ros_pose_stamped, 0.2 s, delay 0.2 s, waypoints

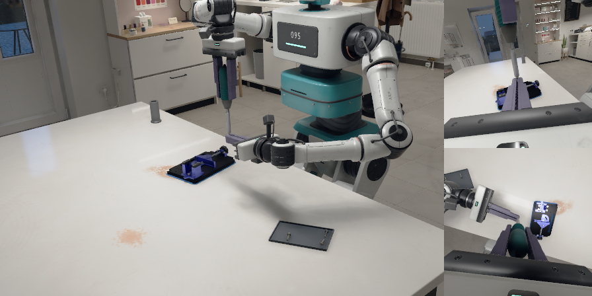R 450 44 294, 0 0 -100, 27 -96 0, 35. L 450 54 154, 0 -99 -13, -100 0 0, 3. Base. Camera 1173 1240 703, -46 -80 -38, -85 52 -6
right_pose: {position: {x: 0.4504, y: 0.0442, z: 0.2938}, orientation: {x: -0.991, y: -0.134, z: 0.000, w: 0.002}}
right_gripper: {position: 0.0352}
left_pose: {position: {x: 0.4501, y: 0.0539, z: 0.1540}, orientation: {x: 0.531, y: -0.532, z: 0.468, w: 0.466}}
left_gripper: {position: 0.0026}
base: {forward: 0.0000, left: 0.0000, turn_left: 0.000}

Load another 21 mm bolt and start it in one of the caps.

right_pose: {position: {x: 0.4505, y: 0.0443, z: 0.2882}, orientation: {x: -0.991, y: -0.131, z: 0.003, w: -0.003}}
right_gripper: {position: 0.0252}
left_pose: {position: {x: 0.4497, y: 0.0542, z: 0.1545}, orientation: {x: 0.529, y: -0.531, z: 0.469, w: 0.467}}
left_gripper: {position: 0.0000}
base: {forward: -0.0001, left: 0.0000, turn_left: 0.000}
